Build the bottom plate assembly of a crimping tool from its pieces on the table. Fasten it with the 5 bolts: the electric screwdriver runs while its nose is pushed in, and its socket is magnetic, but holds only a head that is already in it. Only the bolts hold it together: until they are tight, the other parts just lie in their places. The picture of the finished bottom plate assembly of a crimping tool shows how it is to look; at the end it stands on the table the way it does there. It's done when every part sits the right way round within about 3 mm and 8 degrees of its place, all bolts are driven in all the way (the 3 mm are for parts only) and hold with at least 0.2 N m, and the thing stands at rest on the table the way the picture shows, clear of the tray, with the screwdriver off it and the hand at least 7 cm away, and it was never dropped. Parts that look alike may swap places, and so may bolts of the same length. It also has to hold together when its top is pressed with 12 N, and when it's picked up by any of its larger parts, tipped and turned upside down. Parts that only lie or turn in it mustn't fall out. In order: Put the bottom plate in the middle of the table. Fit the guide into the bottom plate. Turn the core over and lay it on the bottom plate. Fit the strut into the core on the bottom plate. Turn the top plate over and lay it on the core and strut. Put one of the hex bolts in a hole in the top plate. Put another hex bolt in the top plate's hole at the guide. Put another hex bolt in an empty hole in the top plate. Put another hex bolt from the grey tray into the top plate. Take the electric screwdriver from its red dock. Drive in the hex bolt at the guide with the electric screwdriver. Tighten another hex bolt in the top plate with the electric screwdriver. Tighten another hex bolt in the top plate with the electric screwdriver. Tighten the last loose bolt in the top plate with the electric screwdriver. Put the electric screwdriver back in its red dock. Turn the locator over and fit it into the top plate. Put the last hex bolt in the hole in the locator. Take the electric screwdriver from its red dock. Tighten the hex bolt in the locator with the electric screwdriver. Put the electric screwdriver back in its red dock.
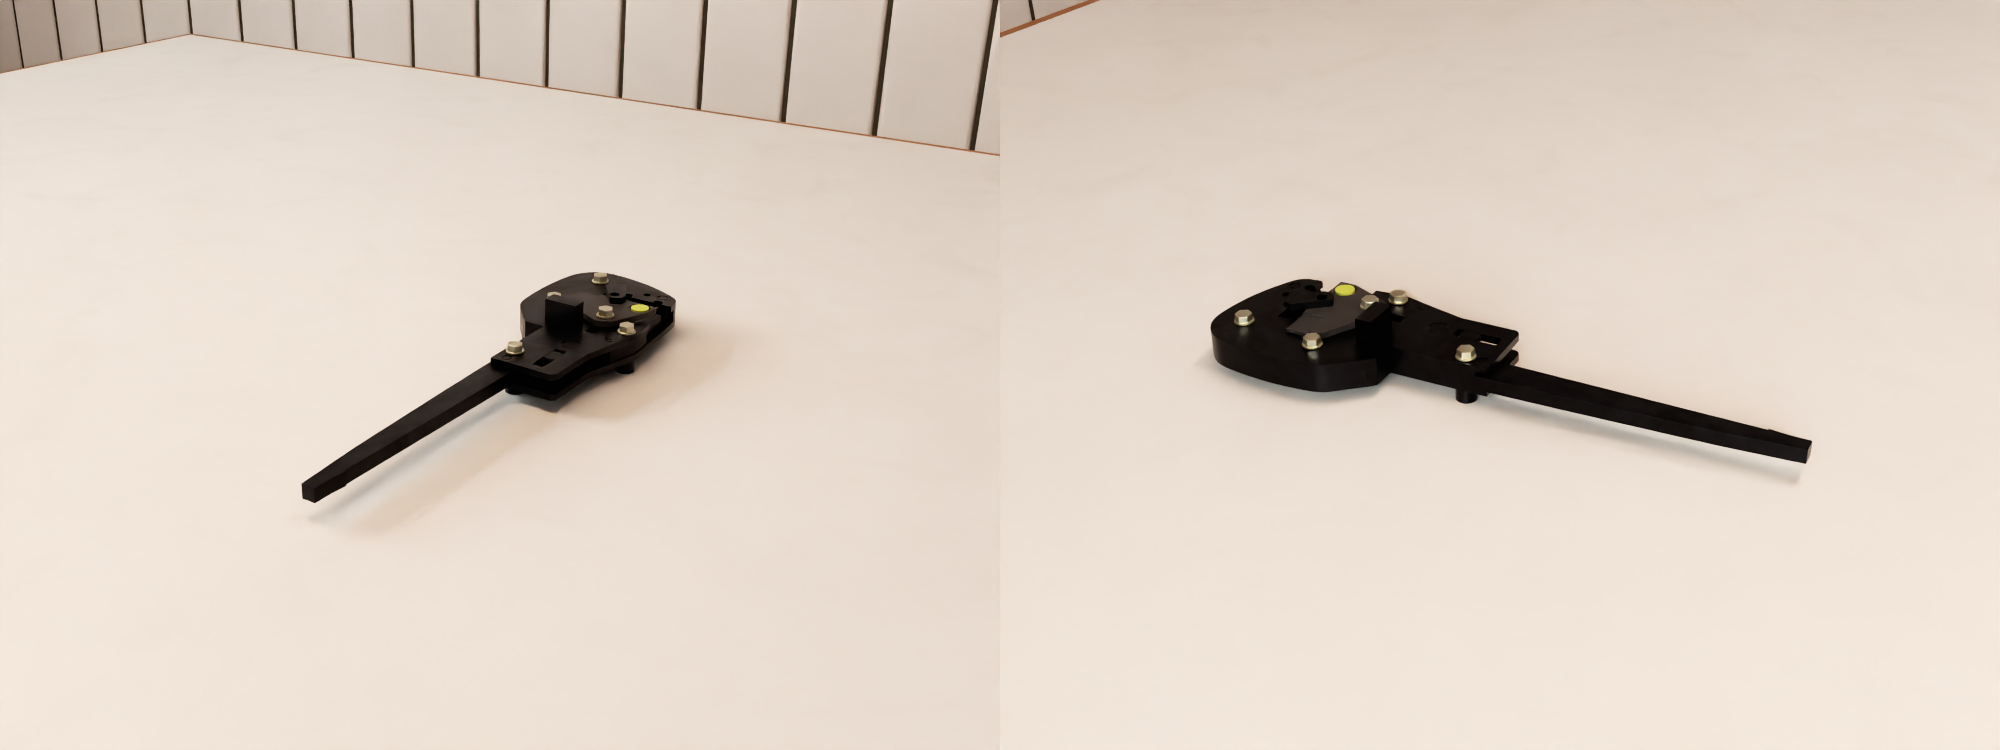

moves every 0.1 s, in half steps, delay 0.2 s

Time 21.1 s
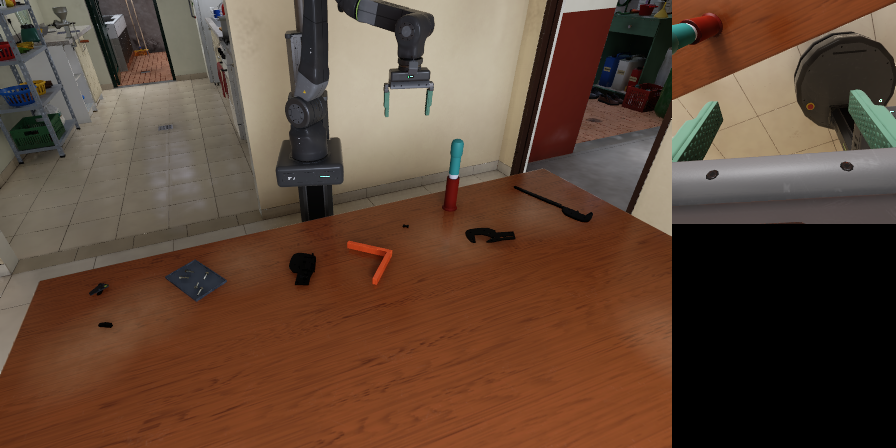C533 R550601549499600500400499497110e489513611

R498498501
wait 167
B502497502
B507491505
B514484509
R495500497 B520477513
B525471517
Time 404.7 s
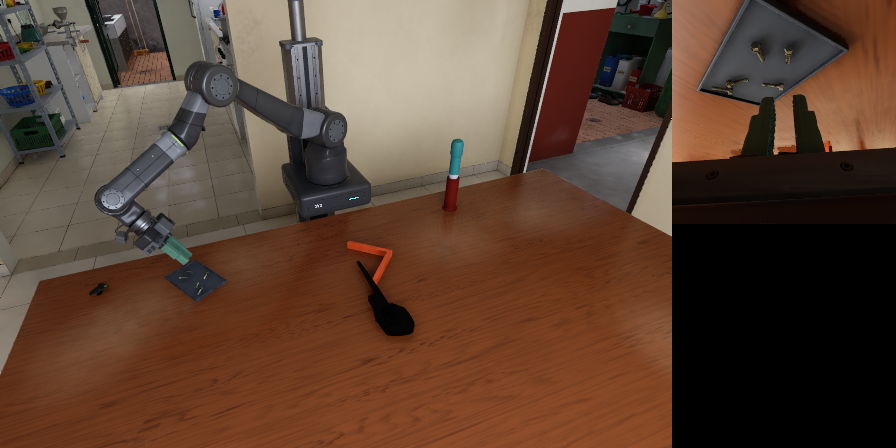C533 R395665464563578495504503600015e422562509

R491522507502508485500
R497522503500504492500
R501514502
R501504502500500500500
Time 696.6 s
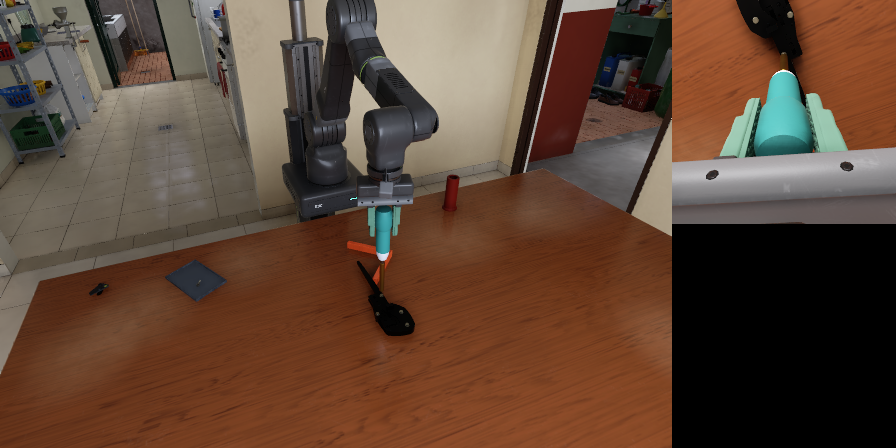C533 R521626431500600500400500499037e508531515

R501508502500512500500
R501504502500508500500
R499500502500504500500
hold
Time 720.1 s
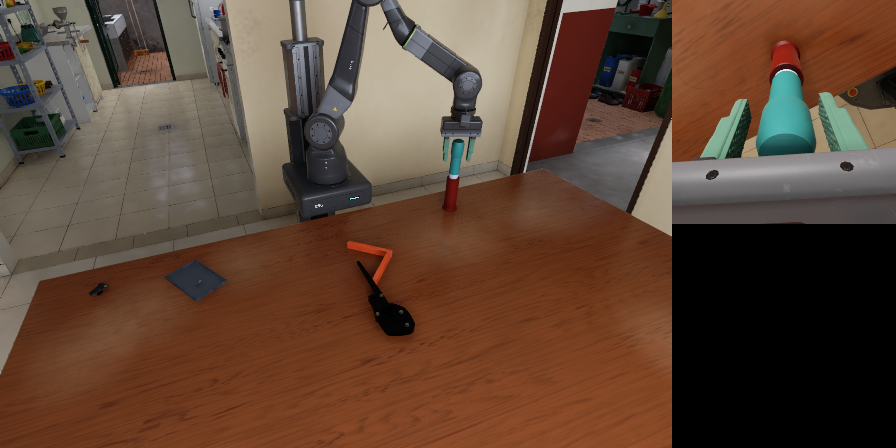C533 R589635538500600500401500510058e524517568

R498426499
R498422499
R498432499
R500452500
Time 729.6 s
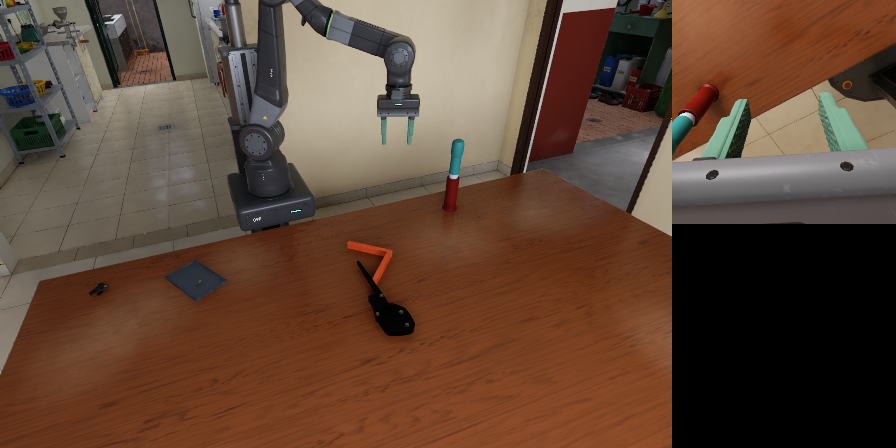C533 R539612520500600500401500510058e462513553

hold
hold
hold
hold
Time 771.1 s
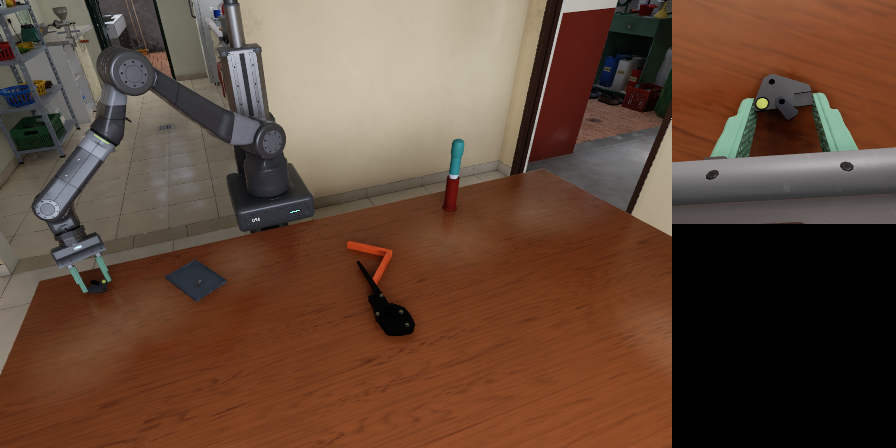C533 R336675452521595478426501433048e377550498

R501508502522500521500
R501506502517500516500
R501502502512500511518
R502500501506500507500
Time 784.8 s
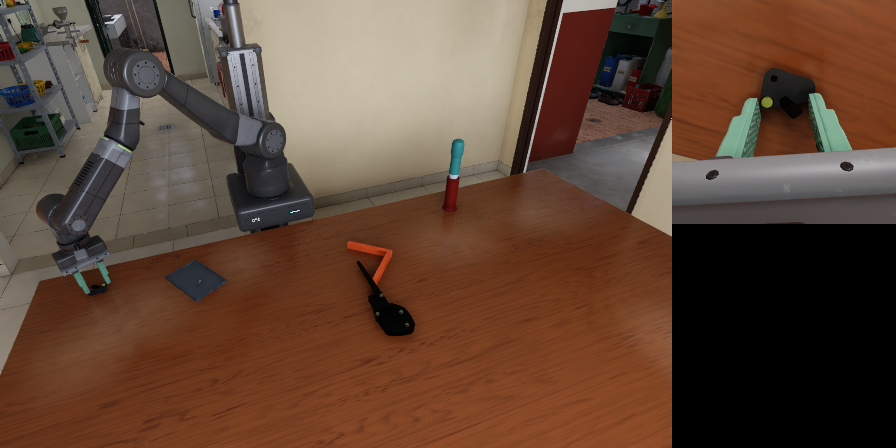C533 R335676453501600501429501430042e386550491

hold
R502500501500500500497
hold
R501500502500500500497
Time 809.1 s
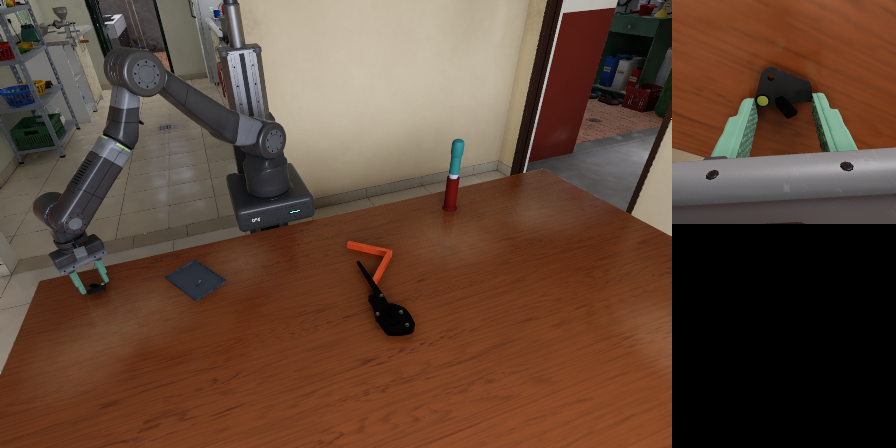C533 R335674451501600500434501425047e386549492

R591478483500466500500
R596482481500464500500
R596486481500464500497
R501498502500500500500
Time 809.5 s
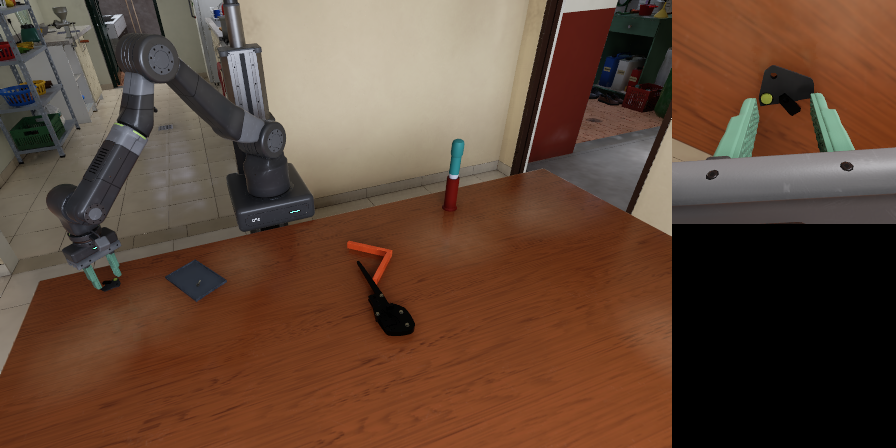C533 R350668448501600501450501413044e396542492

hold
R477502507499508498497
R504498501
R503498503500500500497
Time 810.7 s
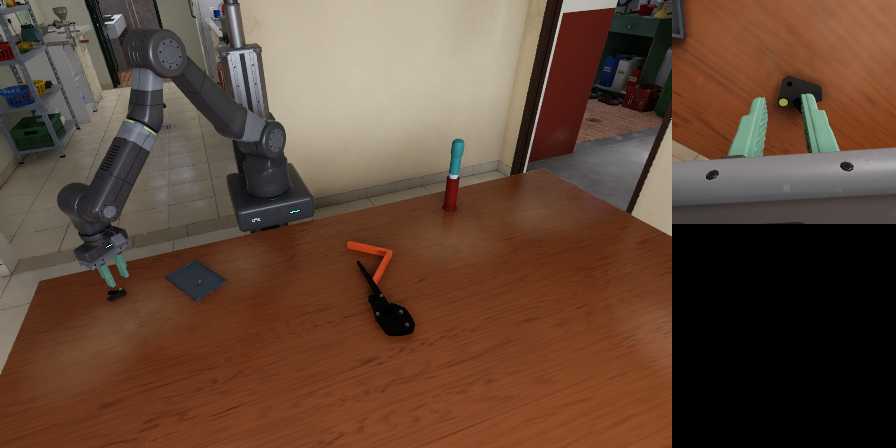C533 R355667447501600501456501410029e400541492

hold
R501498502500500500497
hold
R502498501500500500497
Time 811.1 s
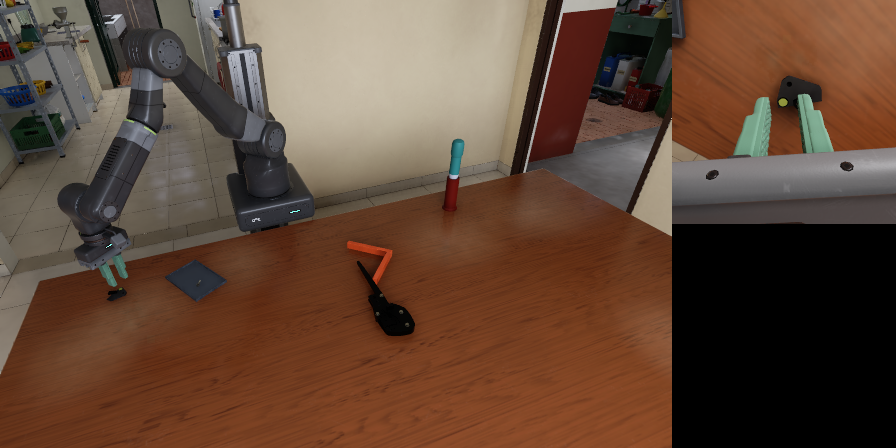C533 R355667447501600501456501410023e400541492

hold
R501498502500500500497
hold
R501498502500500500497
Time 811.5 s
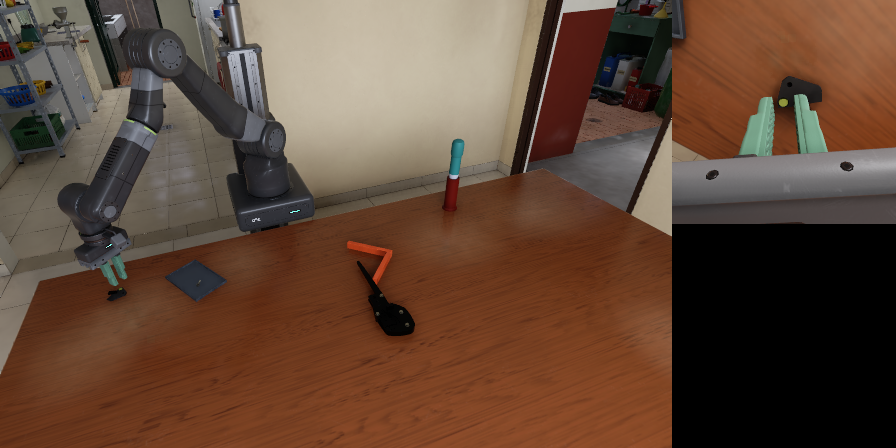C533 R355667447501600501456501410017e400541492

hold
R502500501500500500497
hold
R501498502500500500497
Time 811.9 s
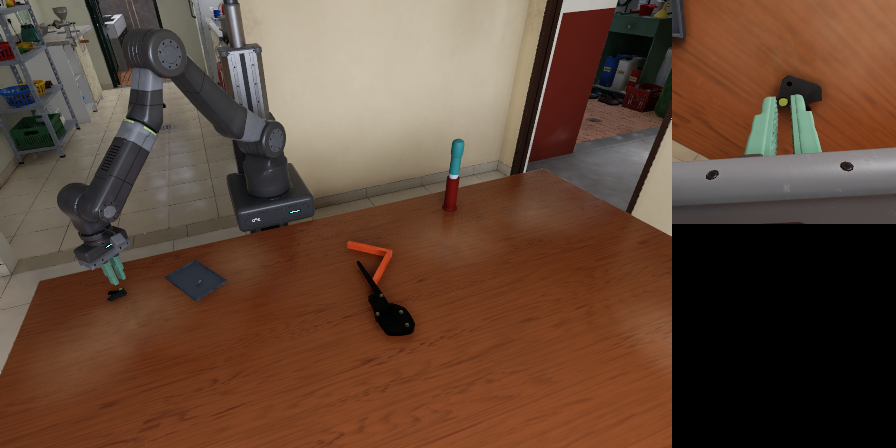C533 R355667447501600501456501410011e400541492

hold
hold
hold
hold
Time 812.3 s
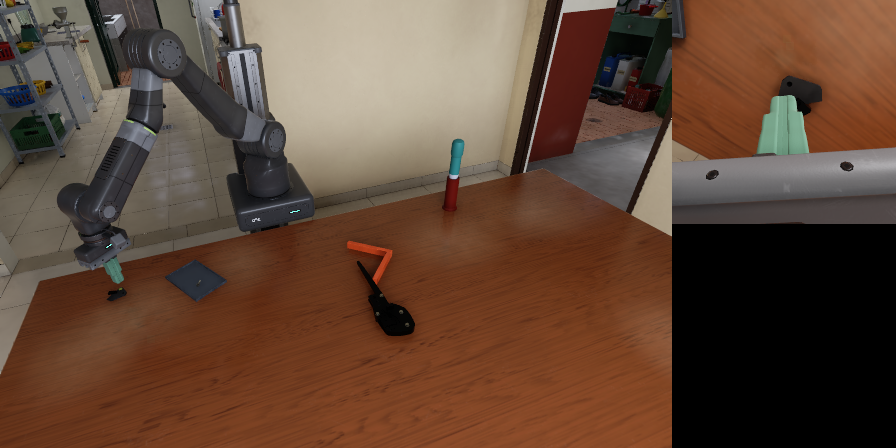C533 R355667447501600501456501410000e399541492

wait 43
R502498501499500502510
R501494502
R501486502500500500540
R501492502499498498540
R501508502499496498540
R501514502500498500532
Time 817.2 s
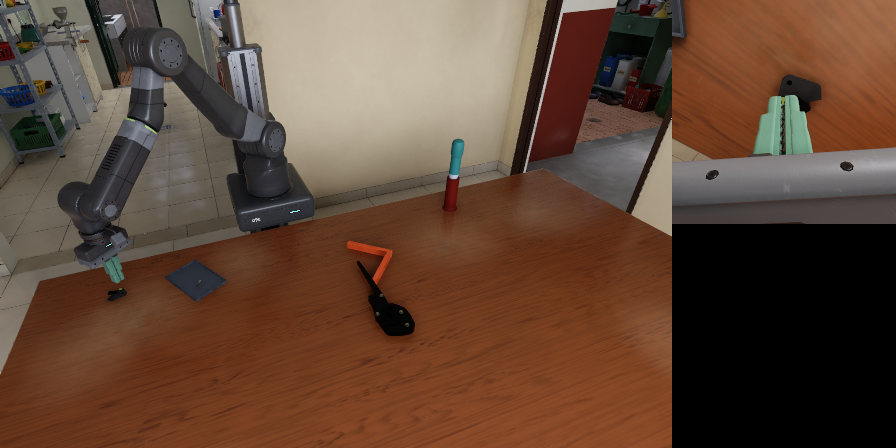C533 R355666447500600501456501410013e400540493

hold
hold
hold
hold
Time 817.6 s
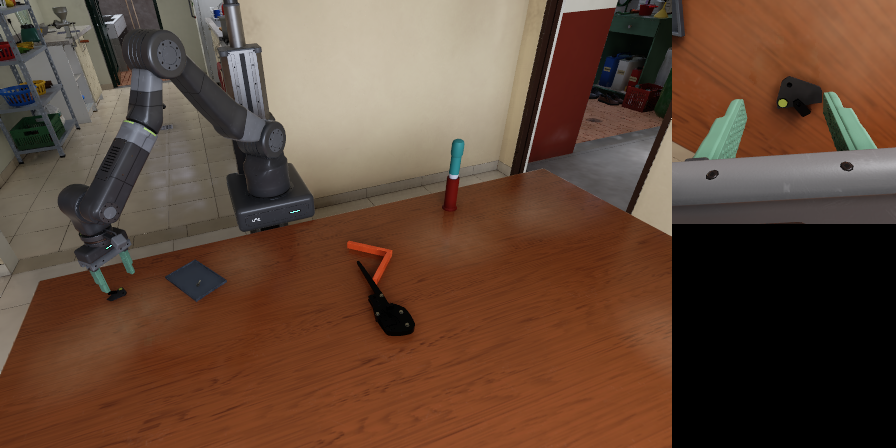C533 R355667447501600501457501410066e399541492

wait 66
R498502501500498500500
R491506498500496500500
R481512497500494500500
R474514495500494500500
R479514498500494500500
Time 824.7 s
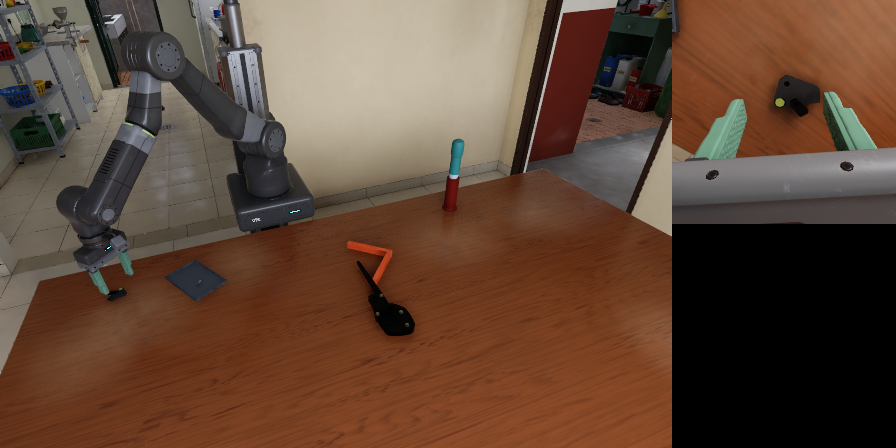C533 R354669447501600501459501409066e399542491

R485510500500496500500
hold
hold
hold
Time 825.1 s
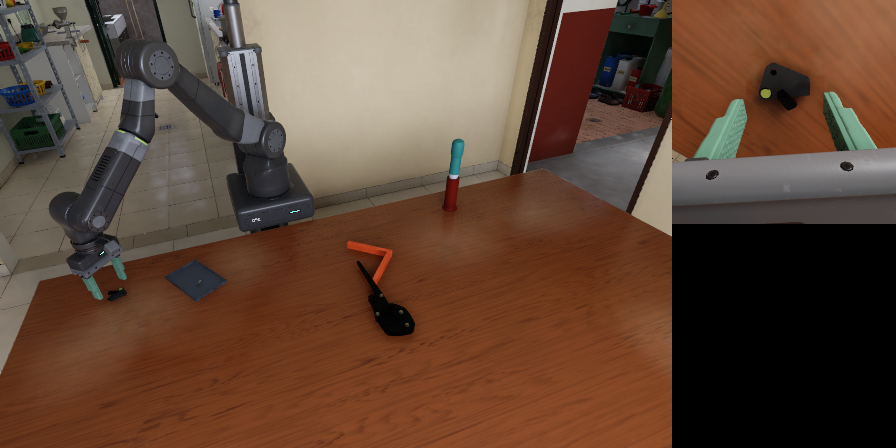C533 R349672446501600501463502407066e395545489

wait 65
R500500500
R500504500
R501508502500498500500
R501508502
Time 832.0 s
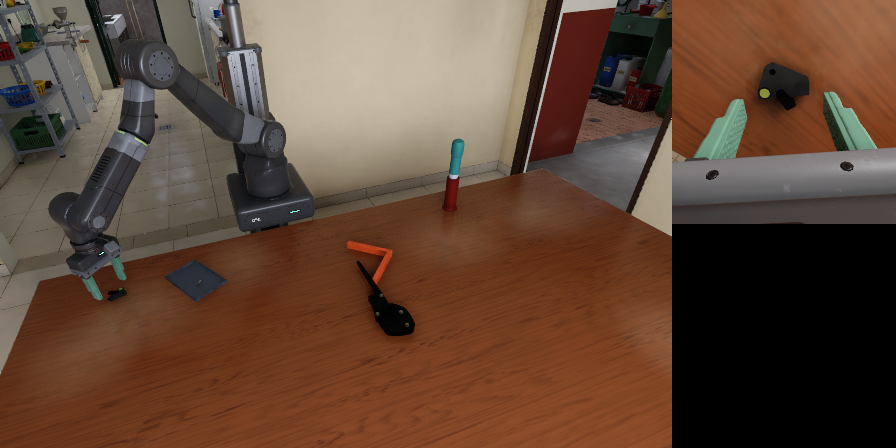C533 R349672446501600501463501407066e395546489

R500508500
R500506500
R502506501
R502506501
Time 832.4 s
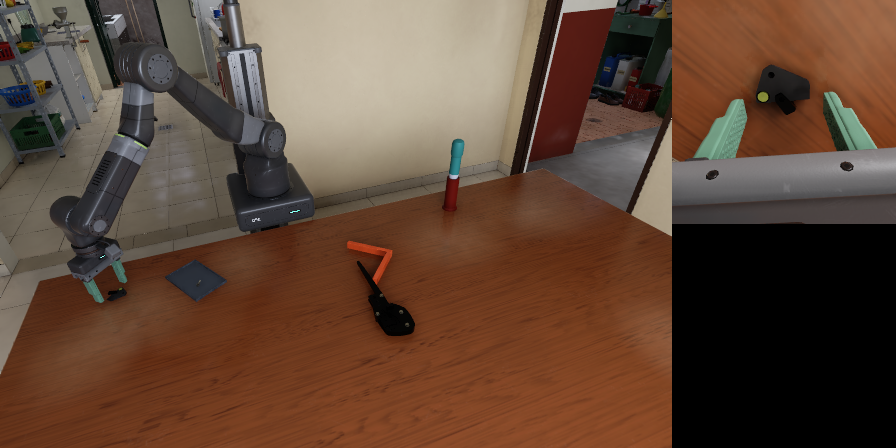C533 R349674446501600501463502407066e394547488

R502506501
R501506502
R501506504
R501504504
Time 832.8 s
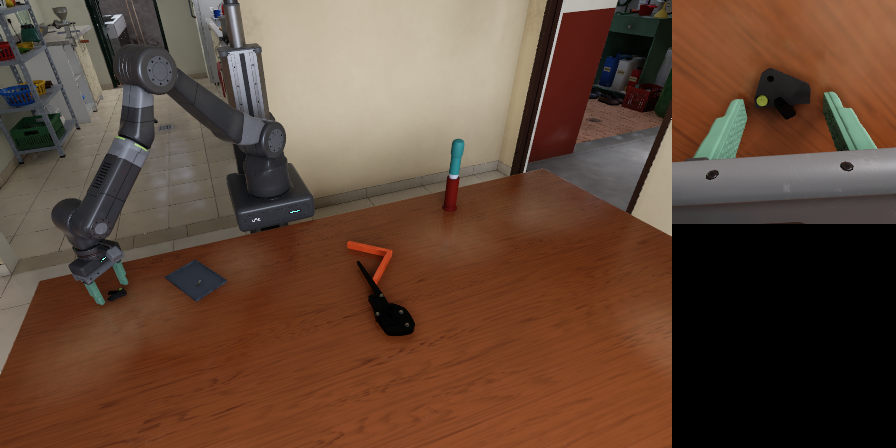C533 R349676446501600501463502407066e394548487

hold
R501502502
hold
R501502502
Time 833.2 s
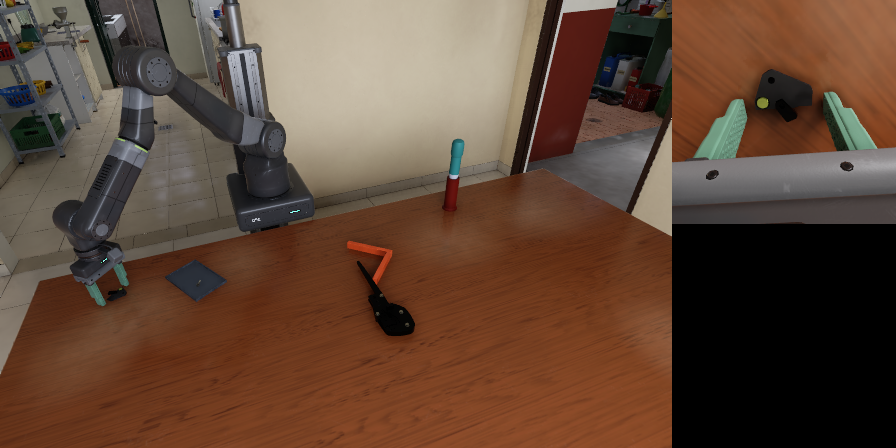C533 R349677446501600501463502407066e394549487

R501498502
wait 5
R502496501
R502492501
R502492501500500500497
hold
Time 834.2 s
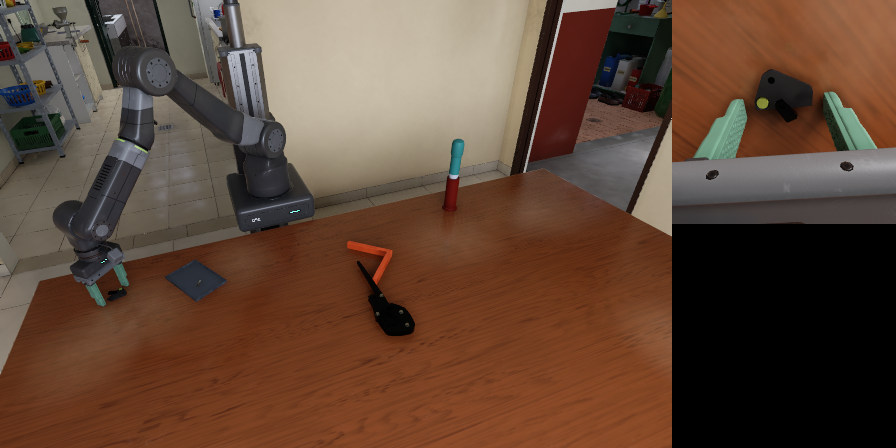C533 R349677446501600501463502407066e393549487

R501498502
hold
R501498502498500501497
hold
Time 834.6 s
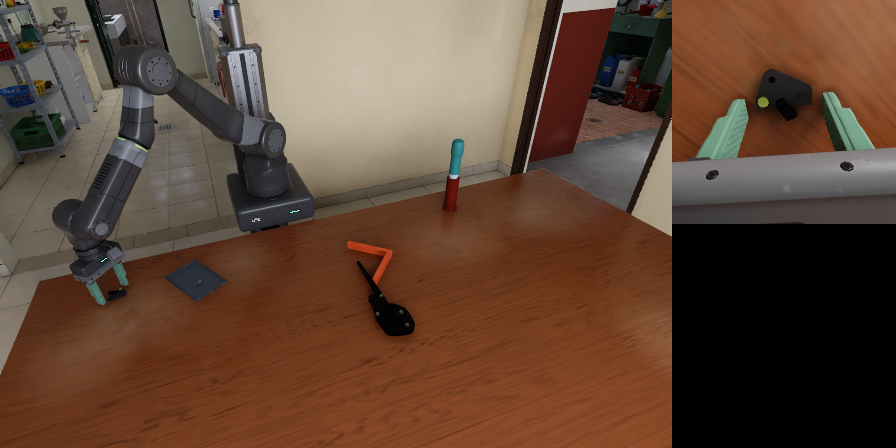C533 R349676446501600501463502407063e394548487

R501498502500500500497
hold
R501498502500500500497
hold
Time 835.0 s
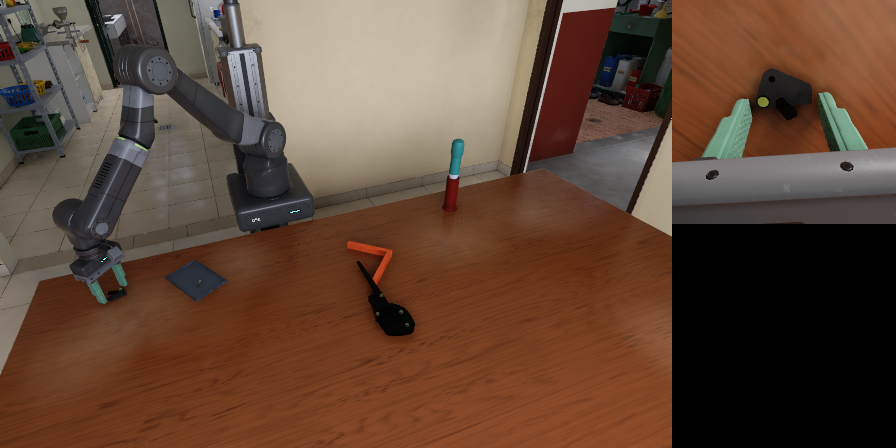C533 R349676446501600501463501407057e394548487

R502498501500500500497
hold
R501498502500500500497
hold
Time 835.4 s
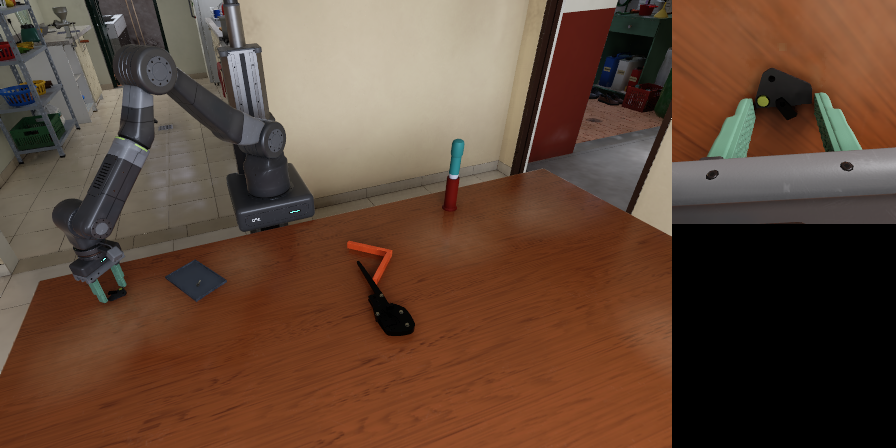C533 R349676446501600501463501407051e394548487

R501498502500500500497
hold
R502498501500500500497
R502498501500500500497
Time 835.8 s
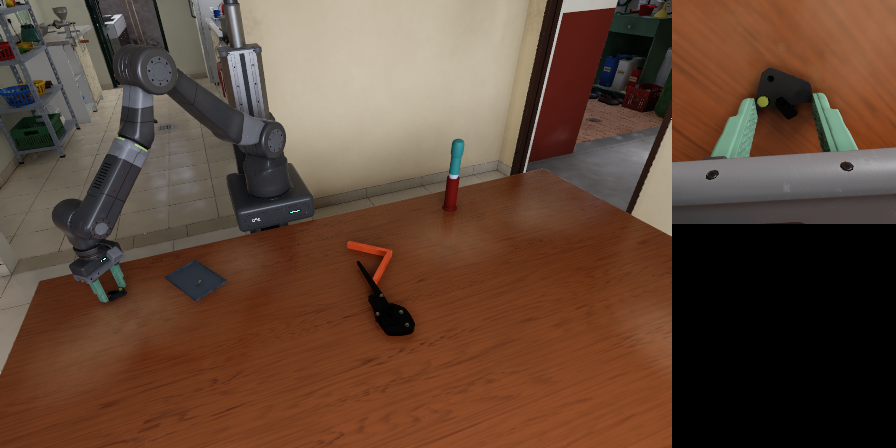C533 R349676446501600501463502407047e394548487

R501498502498500501497
hold
R502498501502500499497
R502498501502500499500
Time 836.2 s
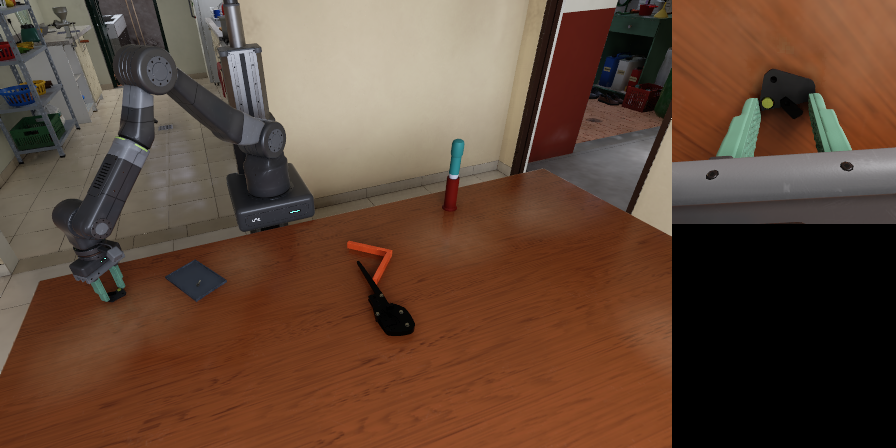C533 R349676446501600501463501407041e394548487

R501500502500500500497
hold
R501498502500500500497
hold
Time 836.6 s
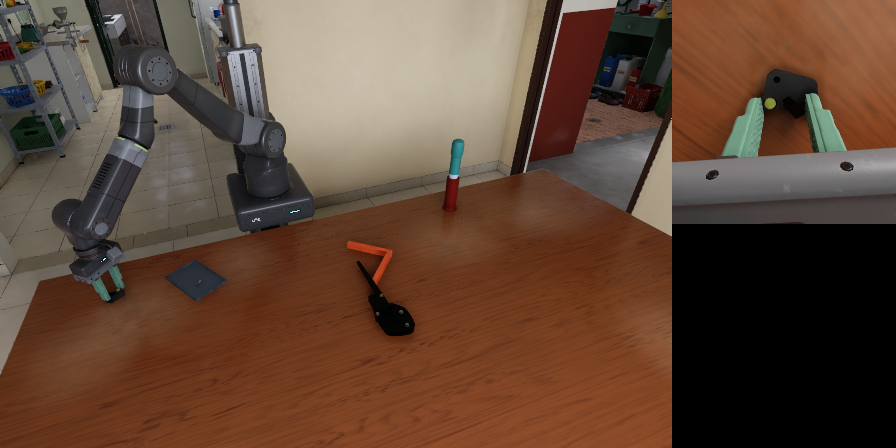C533 R349676446502600501463502407036e394548487

R501498502500500500497
R501498502500500500497
R501500502498500501497
hold
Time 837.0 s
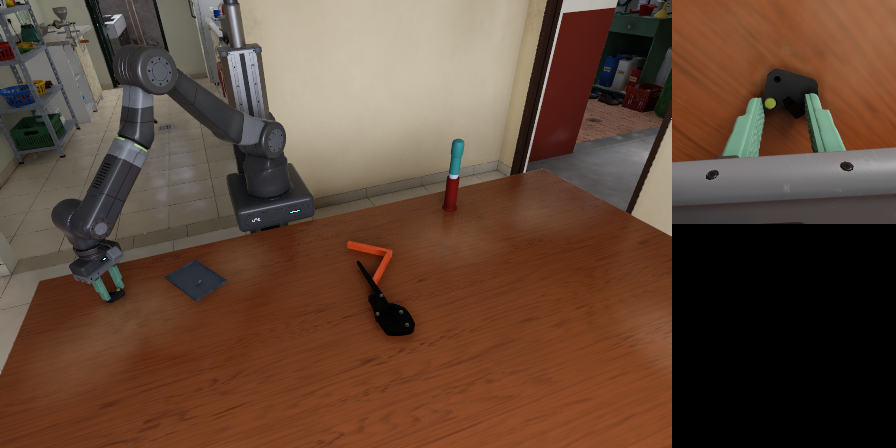C533 R349676446502600502464502407035e394548487

R502498501500500500497
hold
hold
R501500502500500500497
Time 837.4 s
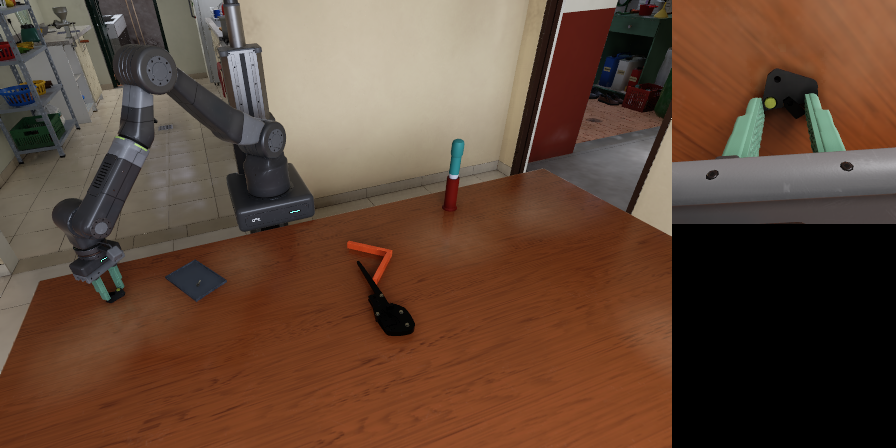C533 R349676446502600501463502407035e394548488

hold
hold
R501500502501500502497
hold
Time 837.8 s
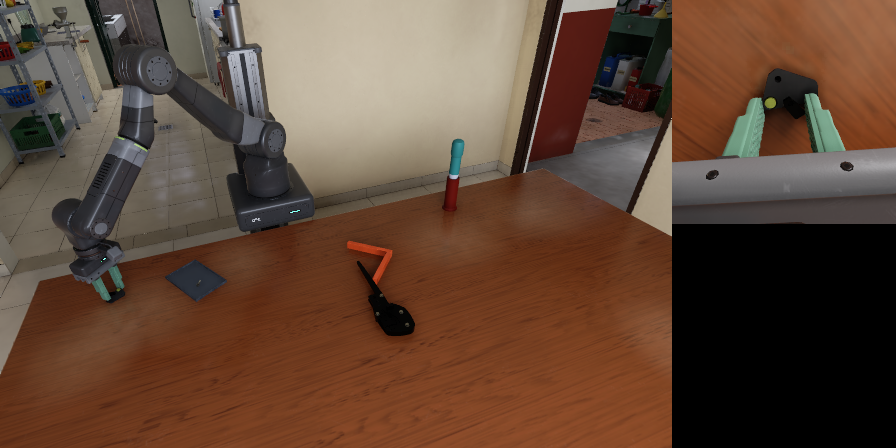C533 R349676446502600501464502407035e394548487

R501498502500500500500
hold
hold
R502500501500500500497
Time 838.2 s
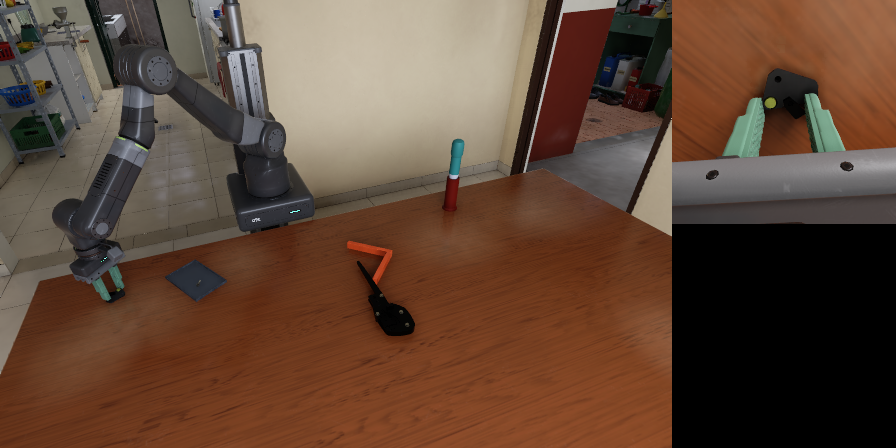C533 R349676446501600501464502407035e394548487

hold
hold
hold
R501500502500500500497
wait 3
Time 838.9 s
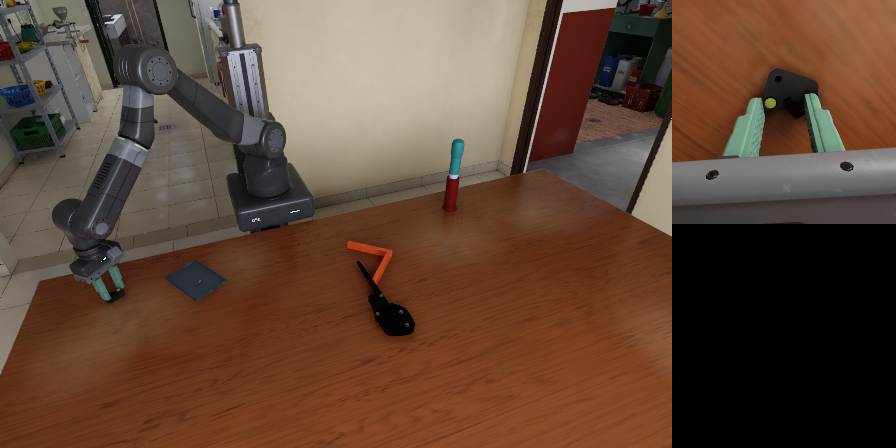C533 R349676446502600501464502407035e394548487

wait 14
R500500500500500500531
hold
hold
hold
hold
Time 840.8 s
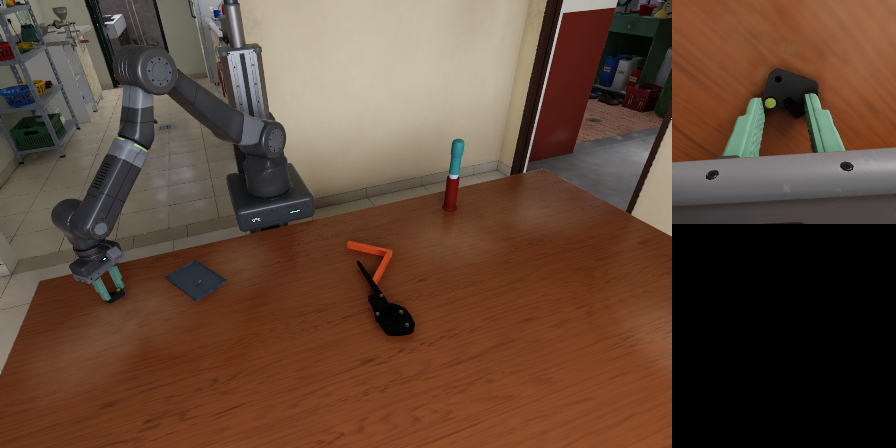C533 R349676446502600502464502407039e394548487

R502496501
hold
hold
hold
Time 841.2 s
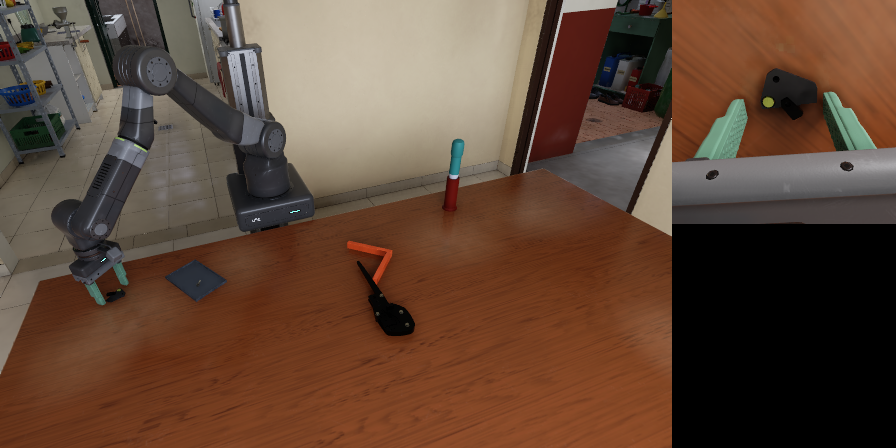C533 R349676446502600502464502407066e394548487

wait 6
R501496502
R501486502
R501476502
R500478500498500501500
R500486500499502502500
